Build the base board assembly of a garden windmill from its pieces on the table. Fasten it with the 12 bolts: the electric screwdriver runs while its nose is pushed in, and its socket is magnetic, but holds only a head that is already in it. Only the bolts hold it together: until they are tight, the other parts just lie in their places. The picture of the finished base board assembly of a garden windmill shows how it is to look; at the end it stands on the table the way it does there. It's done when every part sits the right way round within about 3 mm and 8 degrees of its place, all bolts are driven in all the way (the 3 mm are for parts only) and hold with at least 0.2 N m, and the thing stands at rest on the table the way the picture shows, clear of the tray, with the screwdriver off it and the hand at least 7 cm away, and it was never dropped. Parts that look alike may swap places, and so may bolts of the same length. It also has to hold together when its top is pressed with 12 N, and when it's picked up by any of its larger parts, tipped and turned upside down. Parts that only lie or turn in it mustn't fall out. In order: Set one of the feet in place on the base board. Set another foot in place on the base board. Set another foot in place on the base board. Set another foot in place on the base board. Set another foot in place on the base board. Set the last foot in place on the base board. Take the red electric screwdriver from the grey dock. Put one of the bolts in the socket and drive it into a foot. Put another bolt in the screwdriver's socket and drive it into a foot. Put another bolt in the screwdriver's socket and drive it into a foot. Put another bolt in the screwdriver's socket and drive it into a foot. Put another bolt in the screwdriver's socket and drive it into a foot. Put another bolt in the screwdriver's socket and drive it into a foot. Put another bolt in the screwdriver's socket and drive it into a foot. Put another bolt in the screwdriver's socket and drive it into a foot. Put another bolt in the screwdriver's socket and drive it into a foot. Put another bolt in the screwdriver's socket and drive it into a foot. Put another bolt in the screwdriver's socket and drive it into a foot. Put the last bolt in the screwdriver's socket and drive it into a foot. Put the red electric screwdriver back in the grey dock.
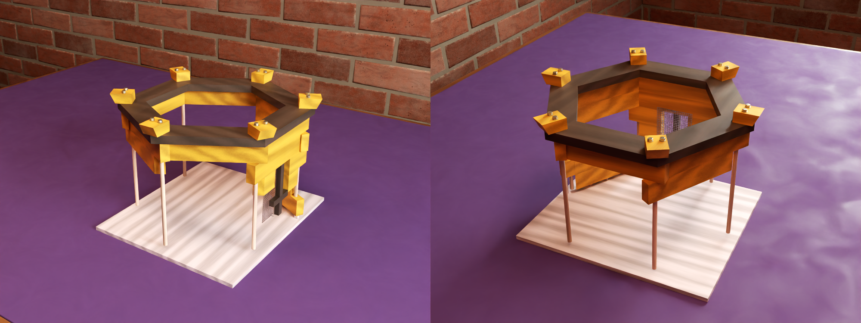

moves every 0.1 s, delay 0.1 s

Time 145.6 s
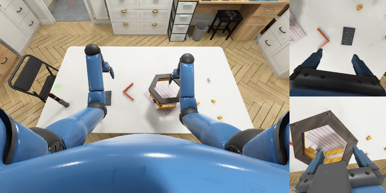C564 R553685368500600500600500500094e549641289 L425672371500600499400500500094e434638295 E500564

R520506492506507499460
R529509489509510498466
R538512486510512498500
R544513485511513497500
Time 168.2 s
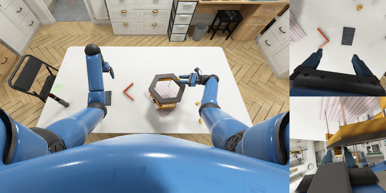C564 R560693381420549536459500409039e572635294 L425672371500600499400500500094e434638295 E500564

R500485499
R500479499500500499500
R499475499499500498500
R499477501498500495500
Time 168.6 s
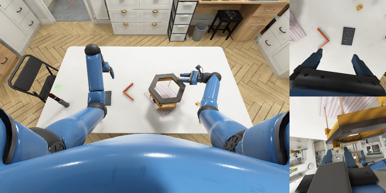C564 R560687381421549536459500409039e571637291 L425672371500600499400500500094e434638295 E500564

R498484501496500491500
R498491501493500485500
R497498501490500478500
R496502501488500474500
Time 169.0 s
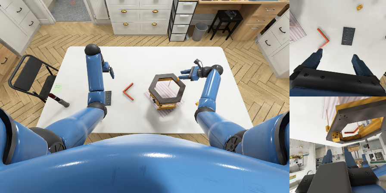C564 R560680381429563532458500409039e567639290 L425672371500600499400500500094e434638295 E500564

R497503502487500473500
R498503502487500472500
R498503501487500472500
R498502500488500473500
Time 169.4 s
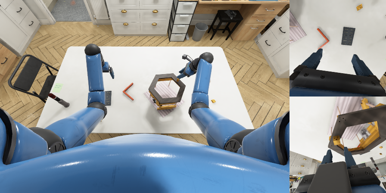C564 R558681382466593516458500409039e561637295 L425672371500600499400500500094e434638295 E500564

R499501501490499476500
R499500500492499482500
R499500499495500489500
R500500499497500494500
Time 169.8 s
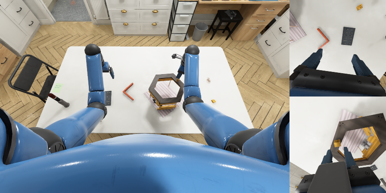C564 R558681382494600503459500409039e553633302 L425672371500600499400500500094e434638295 E500564

hold
R500500500500500499500
hold
hold
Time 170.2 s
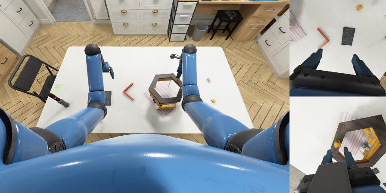C564 R558682382500600500459500409039e552633303 L425672371500600499400500500094e434638295 E500564

hold
hold
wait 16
R500502499
R500505499
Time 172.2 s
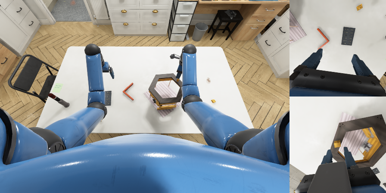C564 R558682382500600500459500409039e552633303 L425672371500600499400500500094e434638295 E500564

R500510500
R500514500
R500517500
R500517499500499501500
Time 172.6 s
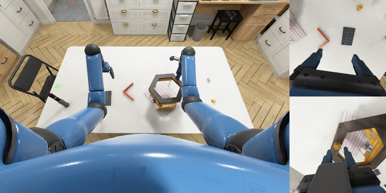C564 R558687382500600500459500409039e552633302 L425672371500600499400500500094e434638295 E500564

R500514499
R501510500500500500500
R500506500
R499503500
